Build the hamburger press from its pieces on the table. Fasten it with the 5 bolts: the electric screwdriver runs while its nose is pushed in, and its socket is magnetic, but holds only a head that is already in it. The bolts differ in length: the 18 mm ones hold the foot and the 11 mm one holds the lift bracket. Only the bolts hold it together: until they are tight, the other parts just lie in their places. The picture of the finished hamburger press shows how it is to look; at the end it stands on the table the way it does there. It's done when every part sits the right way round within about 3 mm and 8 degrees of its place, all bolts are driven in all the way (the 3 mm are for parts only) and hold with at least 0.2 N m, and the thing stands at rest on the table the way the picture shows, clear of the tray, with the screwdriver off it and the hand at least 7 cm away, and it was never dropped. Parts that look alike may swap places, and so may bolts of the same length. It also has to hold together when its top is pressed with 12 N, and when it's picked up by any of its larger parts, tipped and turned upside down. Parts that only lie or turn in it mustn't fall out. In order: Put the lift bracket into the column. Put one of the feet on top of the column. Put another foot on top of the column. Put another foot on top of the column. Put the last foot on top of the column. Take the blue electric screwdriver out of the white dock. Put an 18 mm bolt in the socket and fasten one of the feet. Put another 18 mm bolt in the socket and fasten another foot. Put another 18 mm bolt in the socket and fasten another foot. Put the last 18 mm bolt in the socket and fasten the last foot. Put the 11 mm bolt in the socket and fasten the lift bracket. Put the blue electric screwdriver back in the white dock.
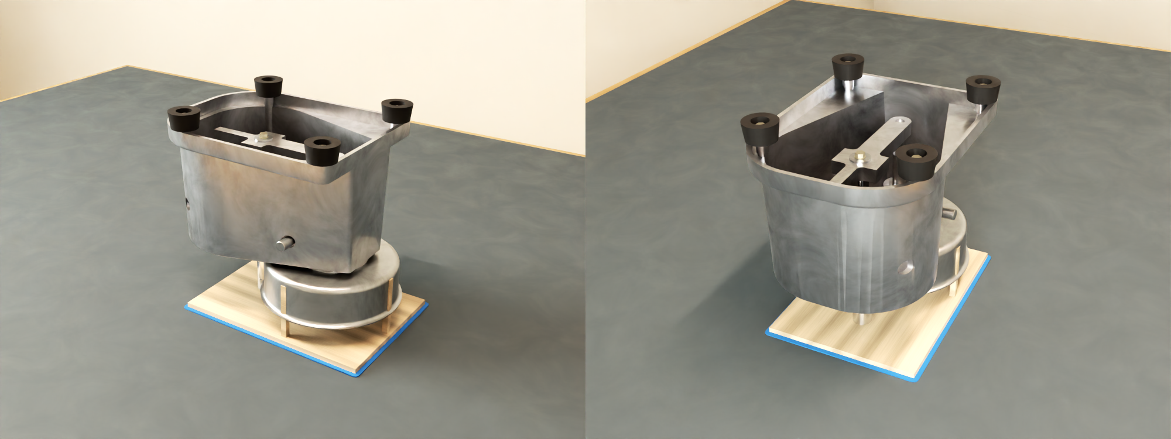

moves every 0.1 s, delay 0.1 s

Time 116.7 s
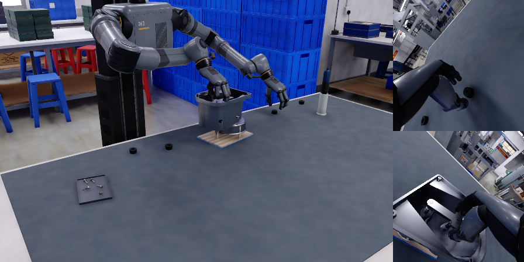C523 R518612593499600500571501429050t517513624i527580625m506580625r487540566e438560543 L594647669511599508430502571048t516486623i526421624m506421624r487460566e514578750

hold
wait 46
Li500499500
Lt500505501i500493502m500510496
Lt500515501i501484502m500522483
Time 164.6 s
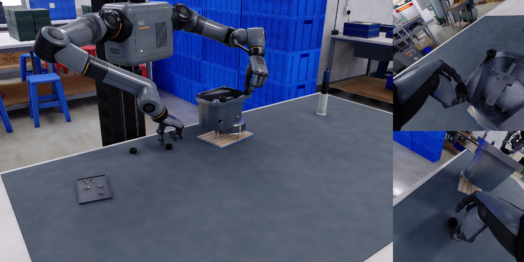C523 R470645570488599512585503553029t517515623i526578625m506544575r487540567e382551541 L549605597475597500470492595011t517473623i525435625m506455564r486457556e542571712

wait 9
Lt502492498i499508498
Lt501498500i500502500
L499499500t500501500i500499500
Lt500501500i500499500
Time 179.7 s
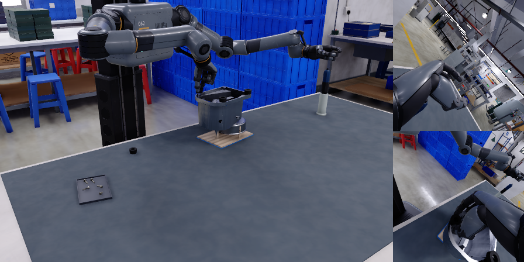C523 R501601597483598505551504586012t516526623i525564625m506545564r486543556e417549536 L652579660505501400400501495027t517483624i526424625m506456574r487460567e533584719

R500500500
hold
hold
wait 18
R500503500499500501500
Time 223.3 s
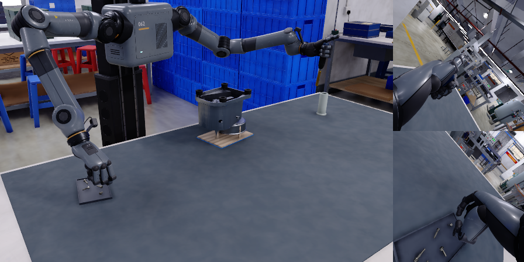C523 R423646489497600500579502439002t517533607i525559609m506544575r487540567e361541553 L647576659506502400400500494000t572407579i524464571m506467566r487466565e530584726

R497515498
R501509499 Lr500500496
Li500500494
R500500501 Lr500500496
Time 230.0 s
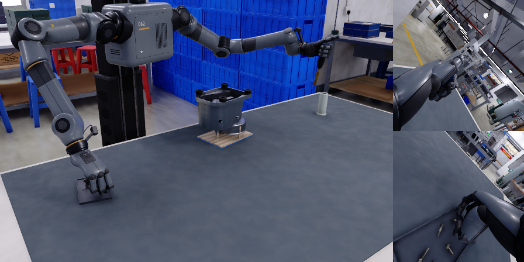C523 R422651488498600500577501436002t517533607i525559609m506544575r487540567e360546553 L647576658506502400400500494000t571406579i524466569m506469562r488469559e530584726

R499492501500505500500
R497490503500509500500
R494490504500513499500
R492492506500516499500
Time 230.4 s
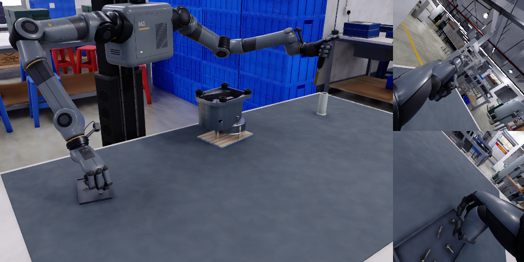C523 R421647489499600500568501427002t517533607i525559609m506544575r487540567e355547558 L647576659506502400400500494000t571406579i524466569m506469562r488469559e530584726

R490492507499517500500
R488493507499517500500
R487495508500517500500
R487498508500517500500
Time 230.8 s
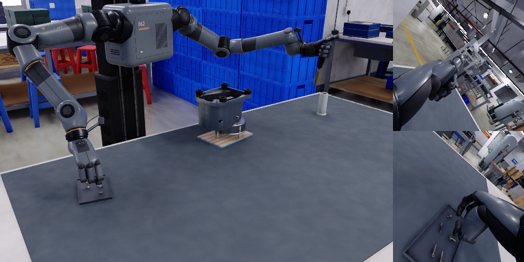C523 R416644492499600500546500411002t517533607i525559609m506544575r487540567e347553567 L647576659506502400400500494000t571406579i524466569m506469562r488469559e530584726

R487499508500517500500
R488501507501517500500
R488504506501517500500
R491506504500515501500
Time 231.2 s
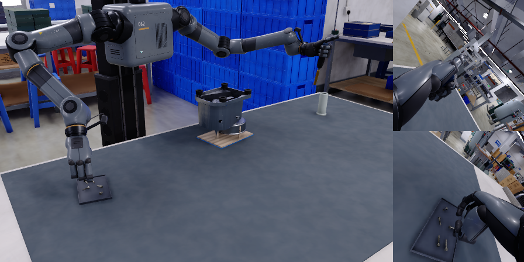C523 R411644495500600501521501402002t517533607i525559609m506544575r487540567e343560573 L647576658506502400400500494000t571406579i524466569m506469562r488469559e530584726

R494509503500512501500
R497512502500507500500
R499515501
R500511500
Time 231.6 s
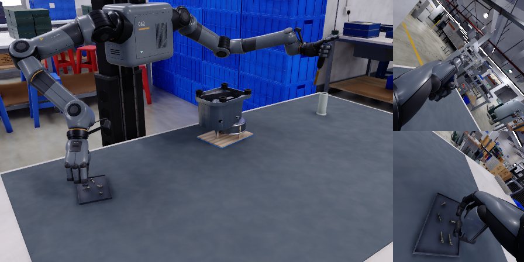C523 R410649496499600501510501400002t517533607i525559609m506544575r487540567e344566575 L647576658506502400400500494000t571406579i524466569m506469562r488469559e530584726

R500505500500500500500
hold
hold
hold
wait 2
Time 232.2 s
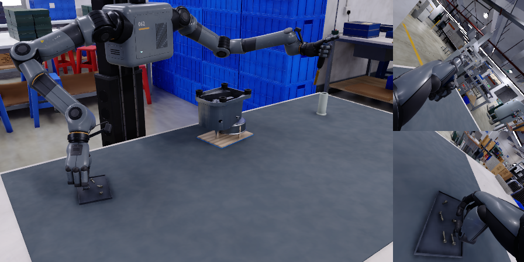C523 R410650496499600501509501400002t517533607i525559609m506544575r487540567e345568575 L647576659506502400400500494000t571406579i524466569m506469562r488469559e530584726

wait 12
R499503500500499500500
R498508500500498500500e502499498
R498510499500497500500
R499508499500498500500
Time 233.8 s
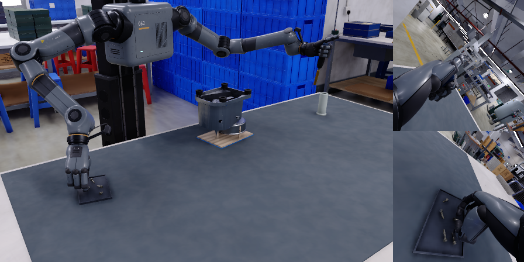C523 R409653496499600501512501401002t517533607i525559609m506544575r487540567e345567574 L647576659506502400400500494000t571406579i524466569m506469562r488469559e530584725

R499505500 L499499500501500500500
R500501500
Rt500502500i500498500
Rt500505500i500495500
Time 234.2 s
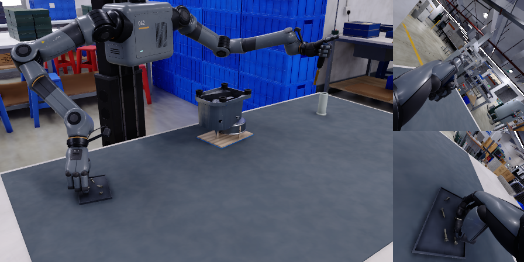C523 R409654496499600501513501401001t517534607i525559609m506544575r487540567e345568574 L647576659506502400400500494000t571406579i524466569m506469562r488469559e530584726

hold
Ri500496500 L500499500
Rt500503500i500496500
Ri500496500
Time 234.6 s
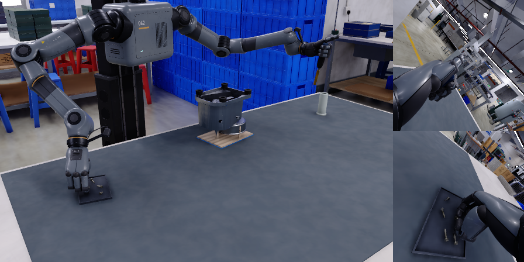C523 R409654496499600501513501401000t517538607i524553609m506544575r487540567e345568575 L647576659506502400400500494000t571406579i524466569m506469562r488469559e530584726

Rt500499500i500501500
Rt501501499i500499499m500500499r500500499
Rt501502498i500498498m500500497r500500497
hold
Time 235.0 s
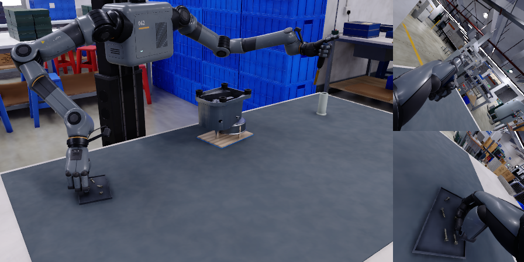C523 R409654496499600501513501401000t517539607i524553608m506544574r487540566e345568574 L647576659506502400400500494000t571406579i524466569m506469562r488469559e530584726

Ri500497498m500500497r500500497
Rt500502500i500497499m500500497r500500497
Rm500500497
Rm500500497r500501498
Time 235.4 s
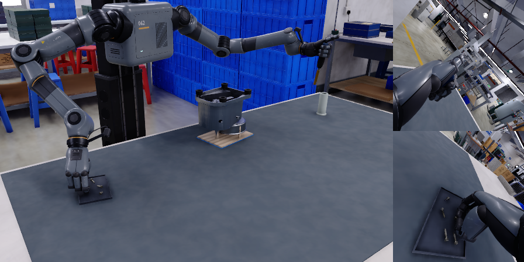C523 R409654496499600501513501401000t517539606i524552608m506544570r487540562e345568574 L647576659506502400400500494000t571406579i524466569m506469562r488469559e530584726

hold
Ri500497498r500501499
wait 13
Ri500496498
hold
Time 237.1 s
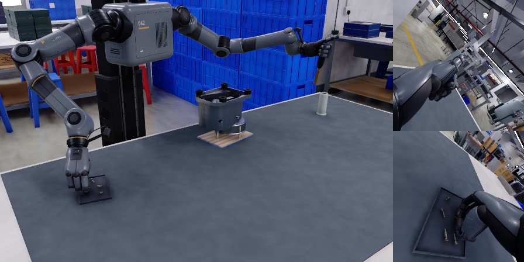C523 R409654496499600501513501401000t517539606i524552609m506544568r487542560e345568574 L647576659506502400400500494000t571406579i524466569m506469562r488469559e530584726

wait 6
Rt501502500
hold
L495498496
L486495488
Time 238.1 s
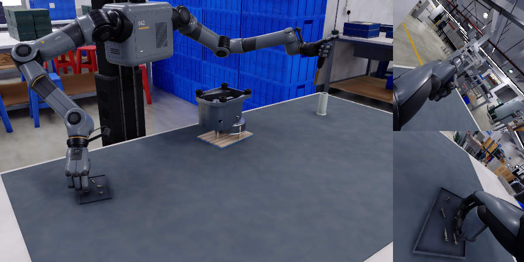C523 R409654496499600501513501401000t517539607i524552609m506544568r487542560e345568574 L647576659506502400400500494000t571406579i524466569m506469562r488469559e530584726

R500496500 L476491480499503500500
R500488500 L468488473498506499500r500499496
R502479500501500499500t501503499 L464485469497509499500
R506473502502499497500 L463484467496512500500
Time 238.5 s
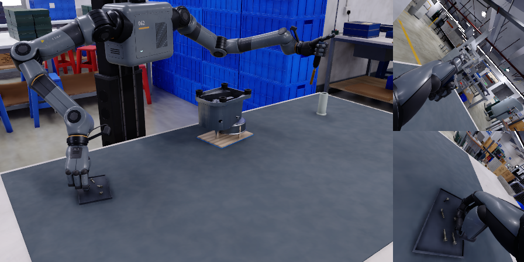C523 R409651496499600501513501401000t517539607i524551609m506544568r487542560e344565574 L635572649500499400400501500000t571406579i524466569m506469562r488469559e525586731

R515472505503498492500 L463484467494513500500i500499494e497508497
R526475509505498487500 L463483466494514500500r500499496
R535478511506498485500i500496497 L463482466495514500500
R541482513506497484500e503498495 L463481466495514499500
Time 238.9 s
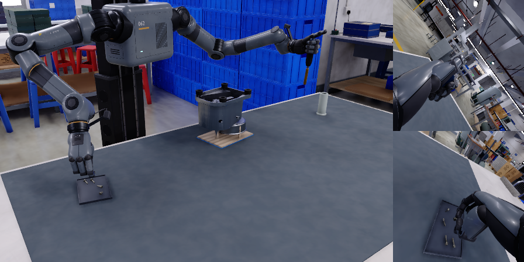C523 R418639499513599507516505401000t517539607i524551609m506544568r487542560e343560574 L618564634481491402402501519000t571406579i524466568m506469562r488469559e524589729

R545485515506497485500 L463481467495513499500r500499496
R547487516506498486500 L464481467495513500500
R547489516505498487500 L464481467495513500500e504503488
R547491517505498488500 L463481467495513499500r500499496
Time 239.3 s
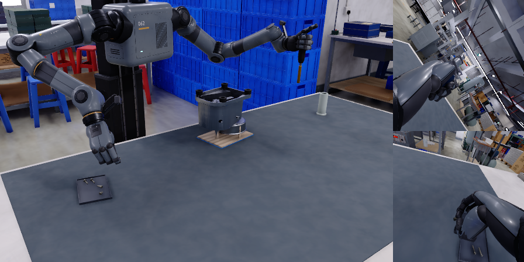C523 R439632506534593516521509403000t517539607i524551609m506544568r487542560e346563571 L601556619462483409408504538000t571406579i524466568m506469562r488469559e525592723

R547492518505498488500 L462482467496512499500
R547492517505498488500e515519491 L462482467496512499500
R547492517505498488500 L462482467496513499500
R547492517505498489500 L462483467496513500500r500499496
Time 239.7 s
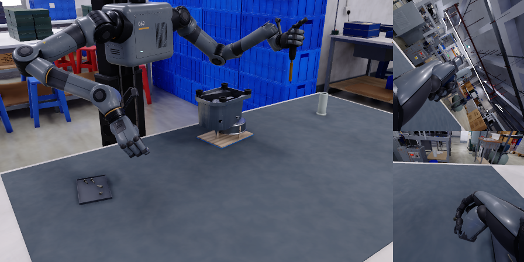C523 R460628514549583524526513404000t517539607i524551609m506544568r487542560e353572567 L584547604445477420416508554000t571406579i524466568m506469562r488469558e526594715

R547492518505499489500 L462483467496512500500e507502477
R546492518505499488500 L462483466496512500500e507501475
R546491518504498488500t501502500 L462483466495513500500e506500472
R547490518505499488500 L461484467495513500500r500499496
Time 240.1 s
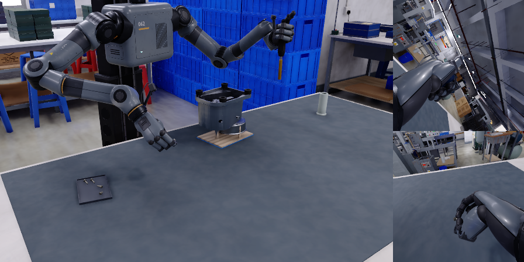C523 R479625521561573531530515406000t517539607i524551609m506544568r487542560e360582566 L568541591433472431427512567000t571406579i524466568m506469562r488469558e528595707

R547490519505499488500 L461486467496514500500
R546490519505499488500 L461488466496514500500
R545488519506499487500 L461490466495515500500
R545486519506499486500e532523507 L461493465495516500500r500499496
